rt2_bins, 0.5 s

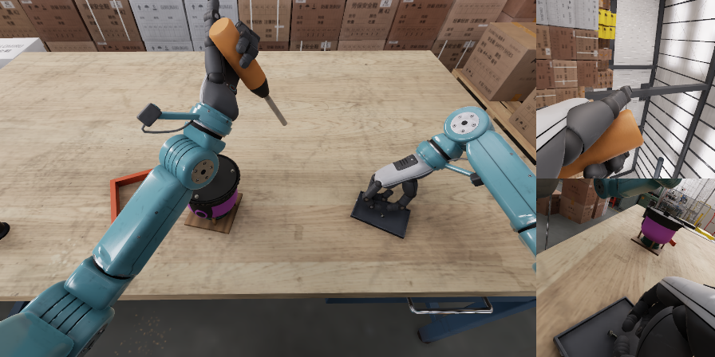R 508 -253 9, -27 4 -96, 12 99 1, 2, tips 18 35 106, 18 59 108, 7 44 75. L 566 8 371, 0 -68 73, -99 -8 -8, 0, tips 65 -96 78, 20 -28 80, 4 -26 67. Base. Head 0 50. Camera 186 0 501, 64 0 -77, 0 -100 0

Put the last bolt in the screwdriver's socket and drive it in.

0 124 130 121 128 128 135 251 128 128 128 128 128 128 128 128 128 128 128 128 128 128 128 255 128 128 128 128 128 128 128 128 128 128 128 128 128 128
